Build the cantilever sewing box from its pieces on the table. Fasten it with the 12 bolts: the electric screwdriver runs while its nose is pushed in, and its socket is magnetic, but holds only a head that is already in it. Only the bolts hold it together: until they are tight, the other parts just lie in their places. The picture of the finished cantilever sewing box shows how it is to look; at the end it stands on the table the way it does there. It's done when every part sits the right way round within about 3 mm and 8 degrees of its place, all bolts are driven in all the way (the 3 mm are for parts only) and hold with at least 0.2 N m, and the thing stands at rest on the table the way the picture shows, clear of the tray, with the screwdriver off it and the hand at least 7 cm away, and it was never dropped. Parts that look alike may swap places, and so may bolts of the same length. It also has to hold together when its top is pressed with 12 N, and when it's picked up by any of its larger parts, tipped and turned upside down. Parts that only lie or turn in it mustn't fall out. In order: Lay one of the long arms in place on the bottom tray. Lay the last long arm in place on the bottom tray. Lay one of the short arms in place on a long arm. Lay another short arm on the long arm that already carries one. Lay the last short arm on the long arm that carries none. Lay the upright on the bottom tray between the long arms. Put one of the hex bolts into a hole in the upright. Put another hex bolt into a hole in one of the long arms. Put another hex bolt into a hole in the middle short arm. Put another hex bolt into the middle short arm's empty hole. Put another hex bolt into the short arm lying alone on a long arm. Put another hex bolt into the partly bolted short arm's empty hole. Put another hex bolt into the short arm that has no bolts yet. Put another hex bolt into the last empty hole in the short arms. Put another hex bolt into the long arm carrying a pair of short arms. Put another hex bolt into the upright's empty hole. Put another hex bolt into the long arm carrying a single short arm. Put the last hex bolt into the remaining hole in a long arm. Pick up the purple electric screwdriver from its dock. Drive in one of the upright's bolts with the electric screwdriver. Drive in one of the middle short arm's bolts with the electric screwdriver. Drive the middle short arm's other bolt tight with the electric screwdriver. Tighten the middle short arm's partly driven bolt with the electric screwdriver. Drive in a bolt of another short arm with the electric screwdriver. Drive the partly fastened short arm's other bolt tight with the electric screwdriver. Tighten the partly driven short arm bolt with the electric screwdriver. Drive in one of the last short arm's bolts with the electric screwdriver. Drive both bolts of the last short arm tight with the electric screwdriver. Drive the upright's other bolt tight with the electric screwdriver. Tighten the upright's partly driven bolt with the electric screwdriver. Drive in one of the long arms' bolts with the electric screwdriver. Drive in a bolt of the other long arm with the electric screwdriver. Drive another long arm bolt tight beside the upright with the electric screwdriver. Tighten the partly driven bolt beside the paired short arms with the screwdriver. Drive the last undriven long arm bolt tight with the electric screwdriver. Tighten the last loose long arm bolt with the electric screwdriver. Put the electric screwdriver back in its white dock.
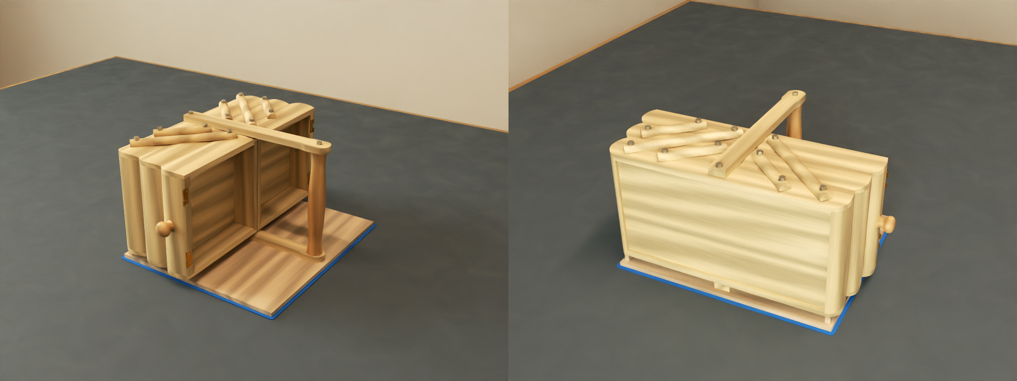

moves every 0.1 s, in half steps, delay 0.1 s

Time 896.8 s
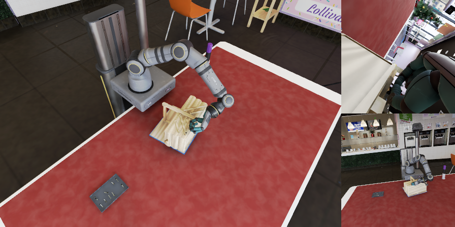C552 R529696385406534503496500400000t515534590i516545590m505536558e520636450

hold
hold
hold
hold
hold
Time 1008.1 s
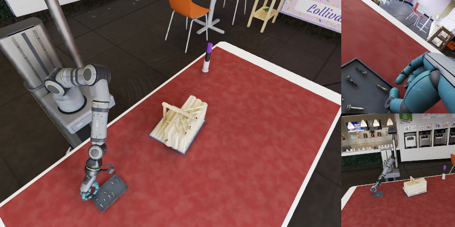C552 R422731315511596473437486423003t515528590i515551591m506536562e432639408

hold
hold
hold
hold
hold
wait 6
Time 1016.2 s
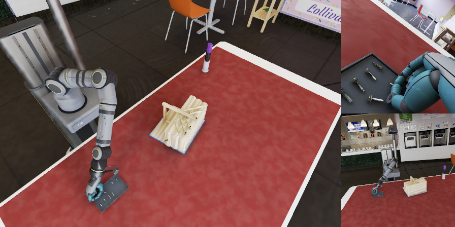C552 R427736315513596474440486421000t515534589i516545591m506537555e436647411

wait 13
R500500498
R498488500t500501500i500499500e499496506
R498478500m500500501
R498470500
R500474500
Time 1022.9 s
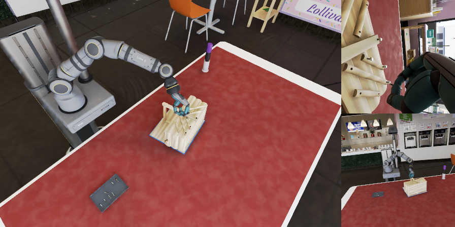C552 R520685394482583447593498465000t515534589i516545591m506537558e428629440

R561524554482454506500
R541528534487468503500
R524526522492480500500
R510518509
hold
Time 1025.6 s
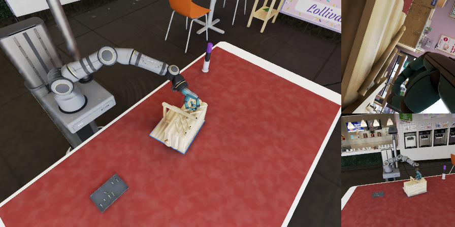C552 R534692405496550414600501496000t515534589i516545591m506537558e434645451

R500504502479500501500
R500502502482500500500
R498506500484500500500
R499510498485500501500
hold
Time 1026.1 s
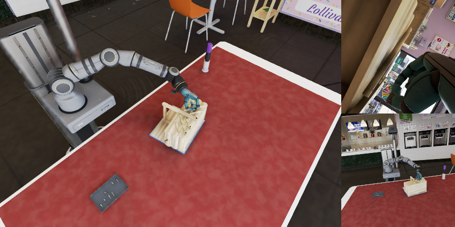C552 R534693406496537407600500496000t515534589i516545591m506537558e434651454

hold
R500500500
hold
hold
hold
hold
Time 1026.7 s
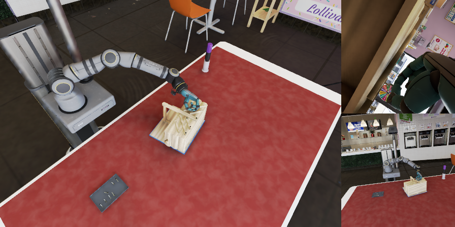C552 R534694406496534406600500496000t515534589i516545591m506537558e435653454

R499498498
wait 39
R499502498
R498510500
R496512499
hold
hold
hold
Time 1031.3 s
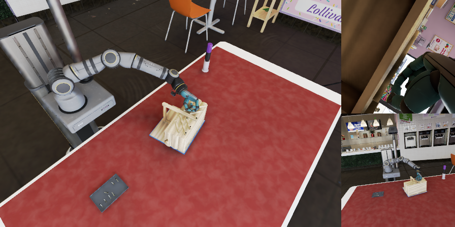C552 R534695406496534406600500496000t515534589i516545591m506537558e434653455

hold
hold
hold
hold
hold
hold
hold
R500498500
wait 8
R499502498
R499504498
hold
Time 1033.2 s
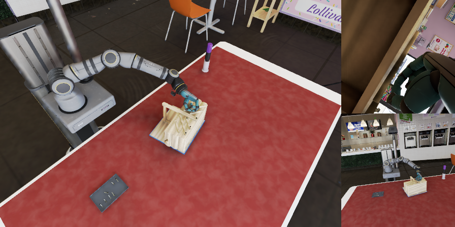C552 R534695406496534406600500496000t515534589i516545591m506537558e435653455

hold
hold
hold
hold
hold
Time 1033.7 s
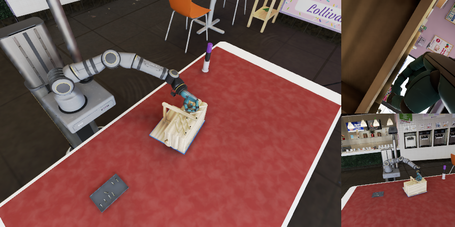C552 R534696406496534406600500496000t515534589i516545591m506537558e435654455

hold
hold
hold
hold
R500498498
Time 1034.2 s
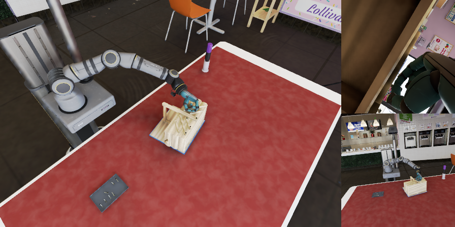C552 R534696406496534406600500496000t515534589i516545591m506537558e435654455

hold
hold
R499498498
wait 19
R498498500
hold
hold
hold
hold
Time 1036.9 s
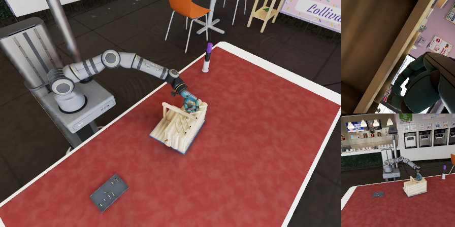C552 R534695406496534406600500496000t515534589i516545591m506537558e435654455

hold
hold
hold
R499500498
R499502498
R499504498
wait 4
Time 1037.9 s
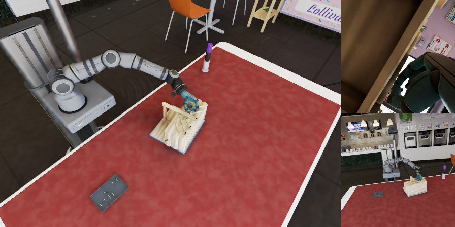C552 R534696406496534406600500496000t515534589i516545591m506537558e435654455

hold
hold
hold
hold
hold
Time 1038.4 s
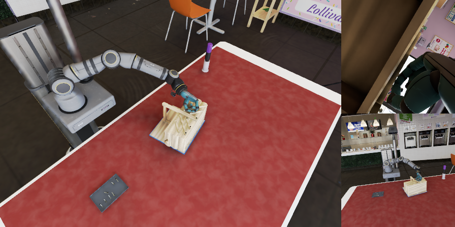C552 R534696406496534406600500496000t515534589i516545591m506537558e435654455

hold
R498498500
R498496500
hold
hold
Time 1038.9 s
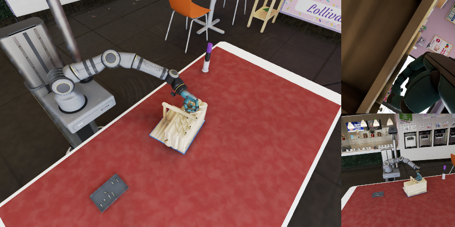C552 R534696406496534406600500496000t515534589i516545591m506537558e434654455

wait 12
R498498500
hold
hold
hold
hold
hold
hold
hold
R500500498
hold
hold
hold
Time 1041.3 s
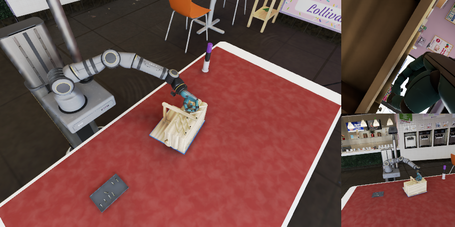C552 R534696406496534406600500496000t515534589i516545591m506537558e434654455

hold
hold
hold
R498500500
R498504500
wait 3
Rt500501500
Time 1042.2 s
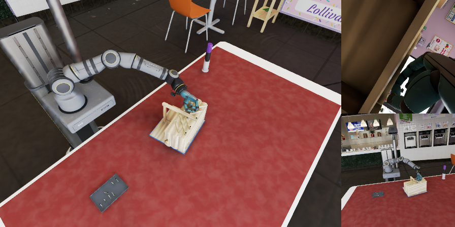C552 R534696406496534406600500496000t515534589i516545591m506537558e434654455

hold
hold
hold
hold
hold
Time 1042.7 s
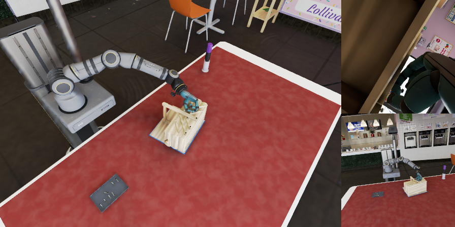C552 R534696406496534406600500496000t515534590i516545591m506537558e434654455

hold
hold
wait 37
R499492498
R499476496
R499464496
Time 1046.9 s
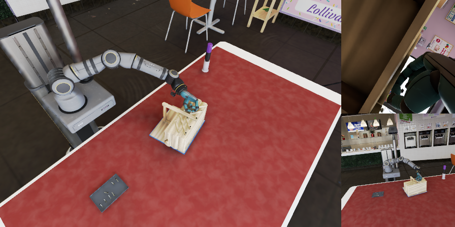C552 R534696406496534406600500496000t515534590i516545591m506537558e434654455

R499460496
R499468498
hold
hold
hold
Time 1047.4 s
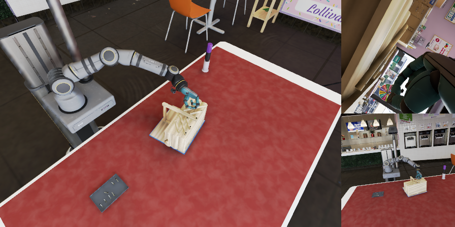C552 R534689406496534406600500496000t515534590i516545591m506537558e434650455

R500498498
hold
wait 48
R495490495502504499500
R492480492506508499500
R483472484511516498500
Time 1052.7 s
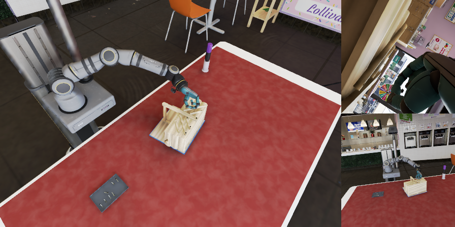C552 R534689406496534406600500495000t515534590i516545591m506537558e434650454

R477474476516524500500
R472478469519530498500
R471482464519532498500
R469486464519532496500
R466488463520532494500
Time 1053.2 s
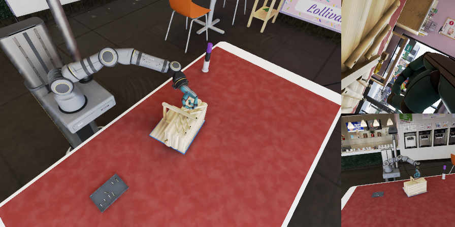C552 R529684401480545413597501478000t515534590i516545591m506537558e435647449

R464490463520532494500
R460492460520532492500
R459492455520532492500
R456494453519534490500
R453498448519536490500
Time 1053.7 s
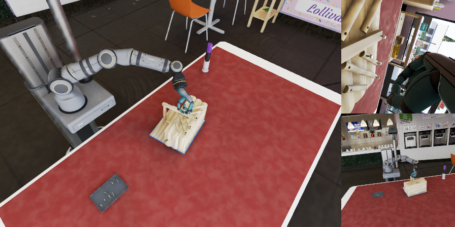C552 R520683393463559429589501454000t515534590i516545591m506537558e435644443

R450500443522540487500
R445504436522542485500
R440504432523546481500
R431508428522550478500
R423508424522554474500
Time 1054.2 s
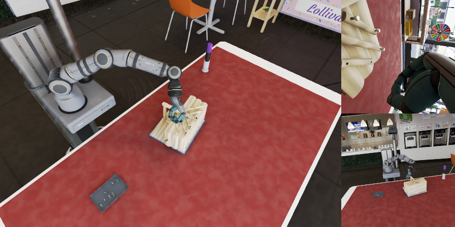C552 R508684381451574453571502429000t515534590i516545591m506537558e435639437

R420512421521554472500e483462477
R419516423520554470500
R419518423516554469500
R418522421514554468500
R417524419510554467500
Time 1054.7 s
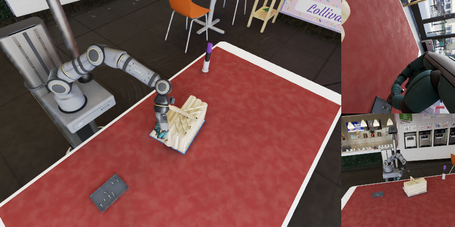C552 R491687365457589486536503407000t515534590i516545591m506537558e431630431

R416528421506554466500
R419532425503552468500
R422536430502550467500
R430538438499546471500
R437538444498542473500
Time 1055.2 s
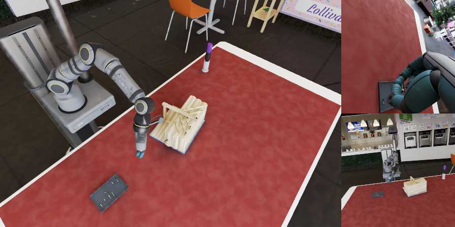C552 R474695348480598505496504400000t515534590i516545591m506537558e427625425

R444536452495538476500
R447536455495536478500
R452536460492534480500
R457540465494532480500
R462540468492530482500
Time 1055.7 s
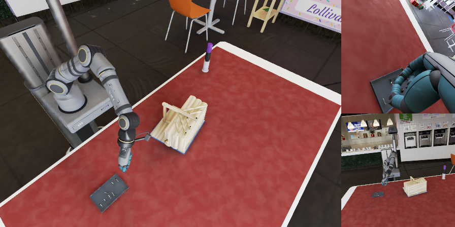C552 R461703337501600504467504406000t515534590i516545591m506537558e427626421

R464540469492528484500
R466542469492528484500
R468546472492526484500
R470554472491526486500
R471560475491526488500
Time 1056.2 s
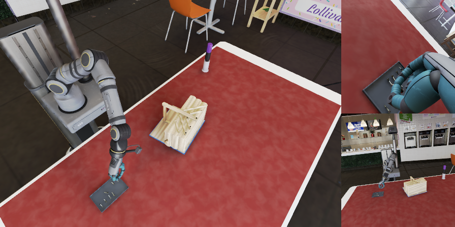C552 R454713330515599497447505415000t515534589i516545591m506537558e429630419

R474566478491524488500
R481570483490520489500
R488564489494514492500
R494552492
R495534497
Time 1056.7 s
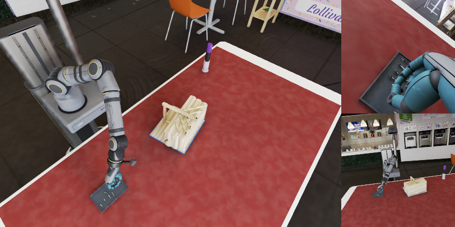C552 R449728325522597487434505425000t515534589i516545591m506537558e434639416

hold
hold
hold
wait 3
R500502500
R500510500
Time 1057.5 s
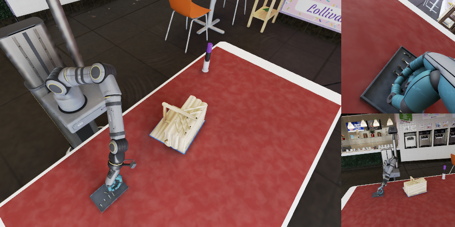C552 R448732325522597486433505426000t515534589i516545591m506537558e435642415

R500514500
R500516498
R500512498500500498500
R500508500
hold
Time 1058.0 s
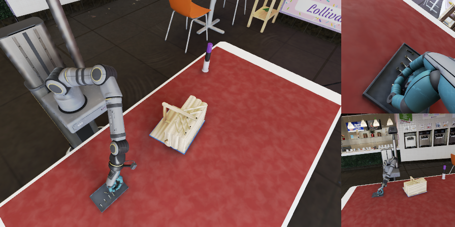C552 R449735325523596486433505426000t515534589i516545591m506537558e436644414

hold
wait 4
Rt500499500i500501500m500500502
Rt500497501i500503501m499500504
Rt499496501i499504501
Rm500500503
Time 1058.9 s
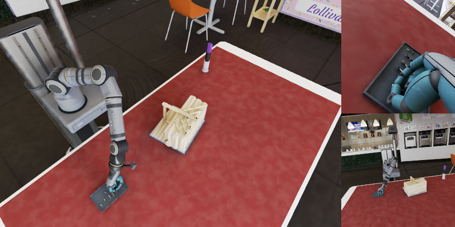C552 R449735325523596486433505426000t515534590i516546591m506537560e436644414

hold
Rt500499500i500501500
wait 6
R498496500
R496484501
R490472506
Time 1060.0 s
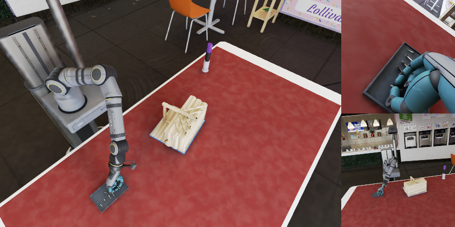C552 R449735325523596486433505426000t515530590i515549592m506537562e436644414

R479470518
R471474526
R471482528
R476486521
R487492511
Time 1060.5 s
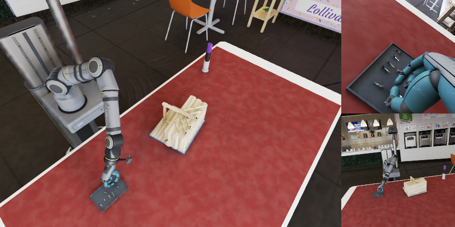C552 R444729330523596486433506426000t515530590i515549592m506537562e434637418

hold
hold
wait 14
R500498498i500499500
R506496491497496503500
R510498484497494503500
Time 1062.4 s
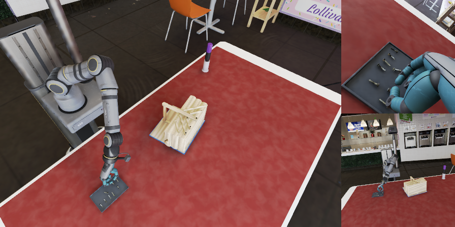C552 R443729331523596486433505426000t515530590i515549592m506537562e433636419

R512508484497492503500
R507518487498494501500
R503516495
hold
hold
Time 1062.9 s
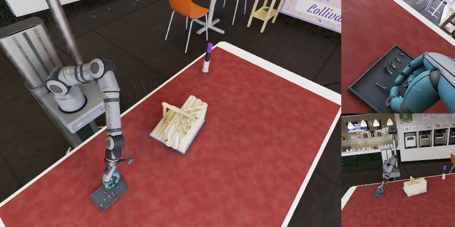C552 R445731328522597485437502423000t515530590i515548592m506537562e435639418

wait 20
R500500498
R511506490500502500500
R518514484500504500500
R521522482
R513526489
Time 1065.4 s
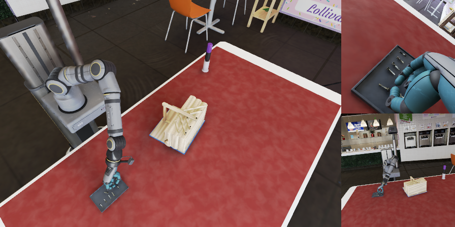C552 R446732327521597485436502423000t515530590i515548592m506537562e435641417

R507520496
R500510498
hold
hold
hold
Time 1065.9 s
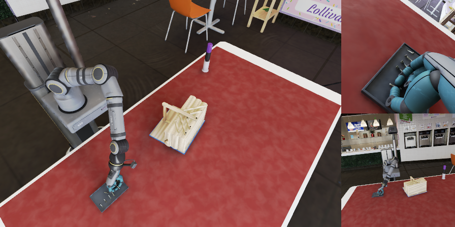C552 R448736326521597485435502424000t515530590i515548592m506537562e436645416

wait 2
R500502500
R500504500500502500500
R500504500
R500506500
R500508500i500501500
hold
Rt500500501
Rt500501501i500498501
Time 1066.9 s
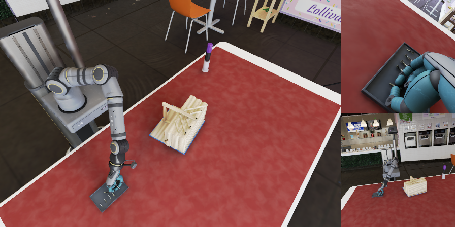C552 R448736326521596484435502424000t515531590i516548591m506537562e437645416

Rt500504501i500496501
R500504498
Ri500496501
Rt500499500i500500501
R500506500t500500499i500499499m500500498
R500506500t500500499m500500497
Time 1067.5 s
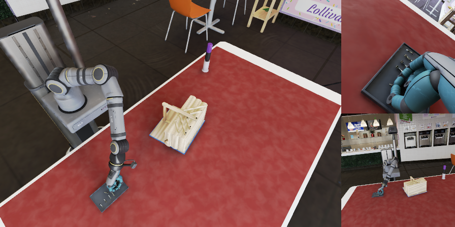C552 R448736326521596484435502424000t515533590i516545592m506537562e437645416

Rt500501500i500499500
Rm500500498
Rm500500498
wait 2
Re503508503
R500502500
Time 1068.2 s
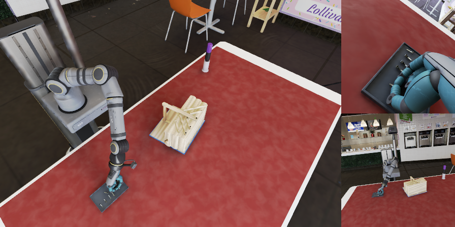C552 R448736326521596484435502424000t515533590i516545591m506537558e437645416

R500492500
R498480500
R498472500
R498474500
R500484498t500502499
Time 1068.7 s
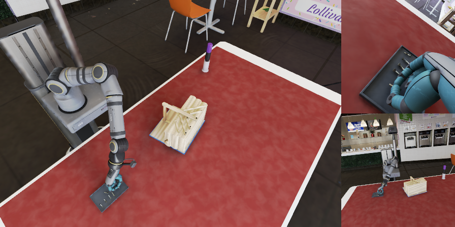C552 R448733326521596485435502424000t515533590i516545592m506537558e436644417

R500492498i500498499
hold
hold
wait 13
R500494500
R500478500500498500500
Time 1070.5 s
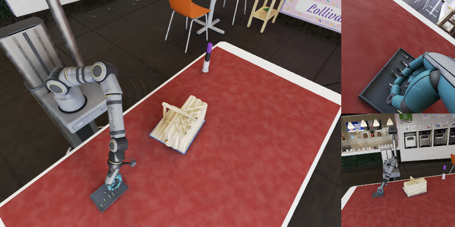C552 R448731326521597485435502424000t515533590i516544592m506537558e436643417

R503456505502496500500
R512432511503486505500
R522418520506478508500
R531416526507470512500
R538424530509466514500
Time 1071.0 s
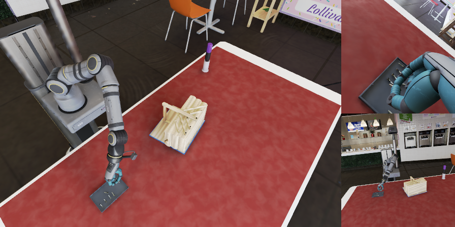C552 R451719328519597489442502419000t515533590i516544592m506537558e433635420

R541434534509464514500t500501500
R545442537507464514500
R546448540507464514500
R550454539505464515500
R552458541505464515500
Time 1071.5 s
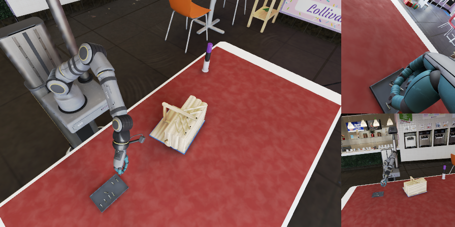C552 R460705337510599498467502406000t515533590i516544592m506537558e427625424

R551462543505464515500t500502499
R553464545505464515500
R556464548502462517500
R561464554500458518500
R568466559499454520500
